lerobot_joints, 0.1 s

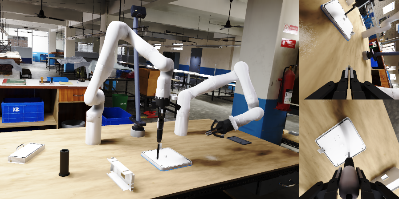R joints 26 24 -13 96 7 60 20, 423 -82 209, 1 0 -100, 87 -49 1, 34. L joints -43 58 -26 96 -15 80 80, 365 320 111, -44 -76 -47, -54 -19 82, 3. Camera 1456 -725 551, -86 47 -18, 47 88 8
{"right_j1.pos": 25.5, "right_j2.pos": 23.7, "right_j3.pos": -12.7, "right_j4.pos": 96.4, "right_j5.pos": 6.7, "right_j6.pos": 60.1, "right_j7.pos": 19.8, "right_grip.pos": 40, "left_j1.pos": -43.1, "left_j2.pos": 58.2, "left_j3.pos": -25.7, "left_j4.pos": 95.7, "left_j5.pos": -14.7, "left_j6.pos": 80.2, "left_j7.pos": 79.6, "left_grip.pos": 3}

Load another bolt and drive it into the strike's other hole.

{"right_j1.pos": 25.5, "right_j2.pos": 23.9, "right_j3.pos": -12.8, "right_j4.pos": 96.7, "right_j5.pos": 6.7, "right_j6.pos": 59.7, "right_j7.pos": 19.8, "right_grip.pos": 0, "left_j1.pos": -44.3, "left_j2.pos": 62.2, "left_j3.pos": -30.3, "left_j4.pos": 96.2, "left_j5.pos": -14.4, "left_j6.pos": 79.5, "left_j7.pos": 88.5, "left_grip.pos": 4}
